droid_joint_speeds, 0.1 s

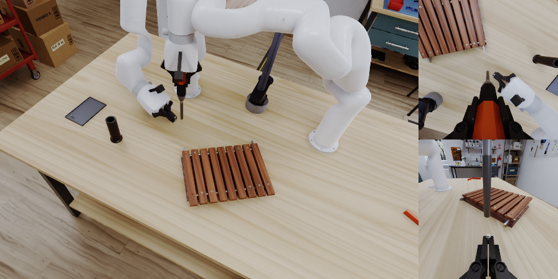R joints -49 10 12 159 61 76 -169, 315 -273 82, 20 93 -30, 98 -21 1, 2. L joints 40 32 37 68 -18 86 -82, 323 -218 300, 0 -1 -100, 41 -91 1, 30. Camera 958 134 887, -59 -21 -78, -42 90 8

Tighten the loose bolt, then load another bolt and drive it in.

[0.18, -0.06, 0.19, 0.12, 0.37, -0.10, -0.03, 1.00, 0.00, 0.00, 0.00, 0.00, 0.00, 0.00, 0.00, 1.00]
